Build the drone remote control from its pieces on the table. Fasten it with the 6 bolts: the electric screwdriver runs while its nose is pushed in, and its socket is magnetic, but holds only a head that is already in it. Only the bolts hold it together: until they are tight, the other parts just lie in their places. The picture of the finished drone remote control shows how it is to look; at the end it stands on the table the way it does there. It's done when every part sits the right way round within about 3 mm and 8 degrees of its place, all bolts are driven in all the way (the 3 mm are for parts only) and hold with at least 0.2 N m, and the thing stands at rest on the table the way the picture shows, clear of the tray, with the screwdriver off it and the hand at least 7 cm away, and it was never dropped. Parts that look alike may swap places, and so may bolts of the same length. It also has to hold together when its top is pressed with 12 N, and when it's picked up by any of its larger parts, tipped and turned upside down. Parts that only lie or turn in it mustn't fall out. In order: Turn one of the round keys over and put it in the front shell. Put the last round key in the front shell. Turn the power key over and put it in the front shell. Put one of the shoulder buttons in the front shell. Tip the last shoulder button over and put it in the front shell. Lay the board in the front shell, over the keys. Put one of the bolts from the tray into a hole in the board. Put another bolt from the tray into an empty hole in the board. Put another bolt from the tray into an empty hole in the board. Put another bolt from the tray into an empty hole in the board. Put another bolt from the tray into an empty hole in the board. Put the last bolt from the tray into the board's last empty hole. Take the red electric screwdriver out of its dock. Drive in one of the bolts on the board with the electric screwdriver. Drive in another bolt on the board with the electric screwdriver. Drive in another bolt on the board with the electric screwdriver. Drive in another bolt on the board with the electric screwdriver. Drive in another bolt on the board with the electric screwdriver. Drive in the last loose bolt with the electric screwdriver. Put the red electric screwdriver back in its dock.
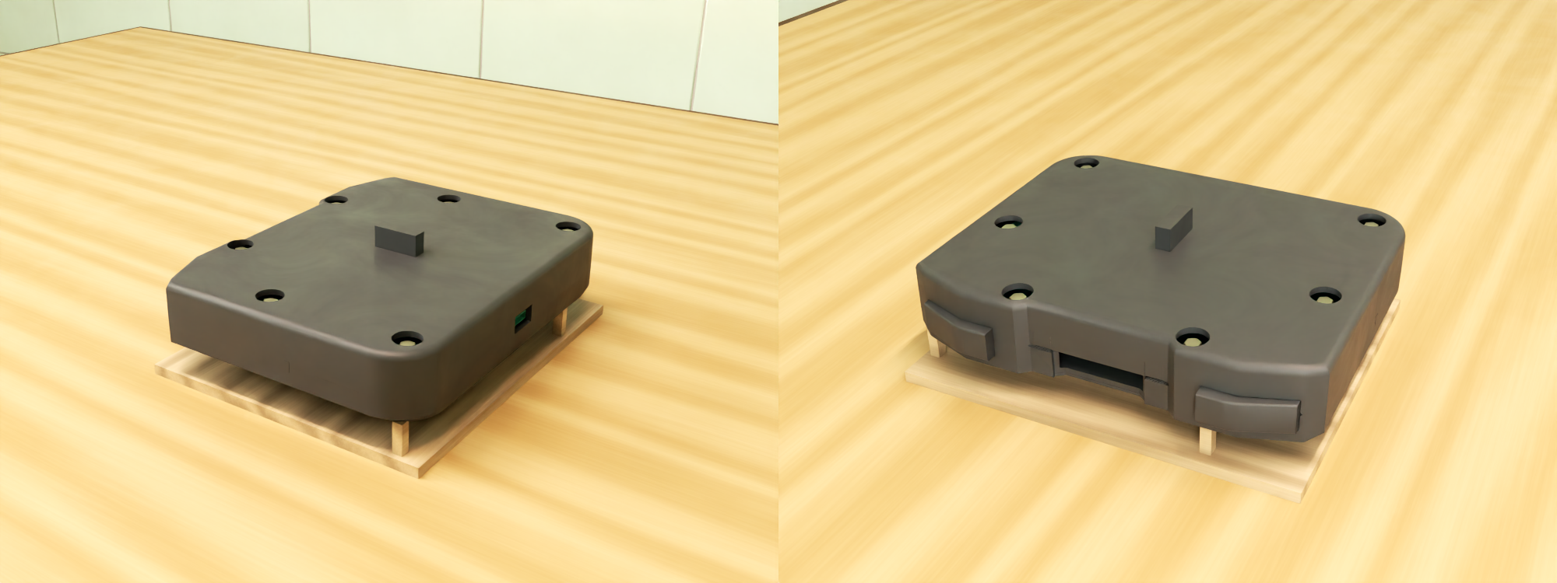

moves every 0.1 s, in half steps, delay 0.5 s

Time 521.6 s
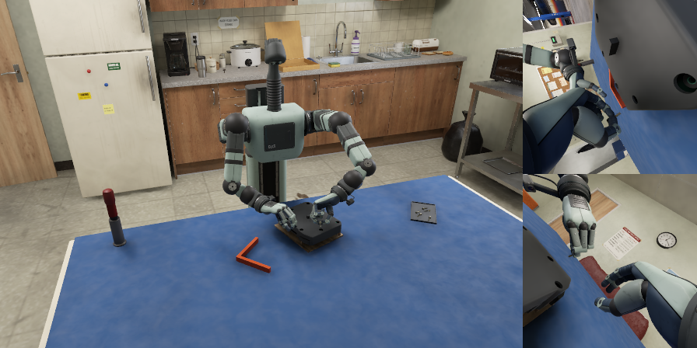C526 R518687528549572451551431449018t513524605i520555605m505554606r492534556e472613588 L544688530479563425596500474000t515466590i516455592m505463557r492465551e573622611

L505514511
L501512506
L499510506
L500506504
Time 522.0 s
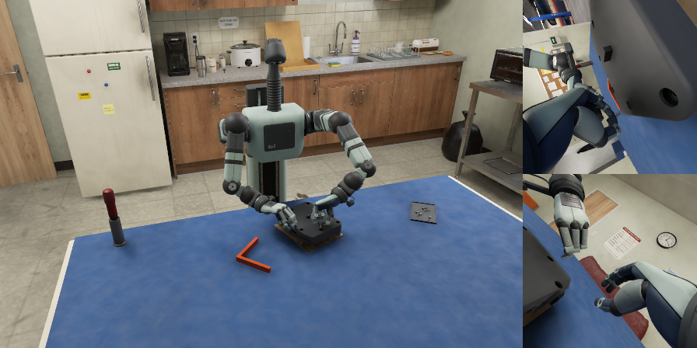C526 R518687528549572451551431449018t513524605i520555605m505554606r492534556e472613588 L545691533479563425596500474000t515466590i516455592m505463557r492465551e572622611

hold
hold
hold
hold
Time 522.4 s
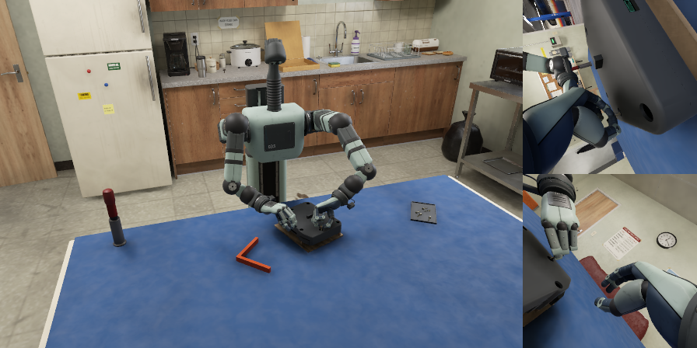C526 R518687528549572451551431449018t513524605i520555605m505554606r492534556e472613588 L546695534479563425596500474000t515466590i516455592m505463557r492465551e573624611

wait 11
L500500504
hold
L498500502
L498502502
L498502502
L500500502496500500500
L502500504492500501500
L501500506488500503500
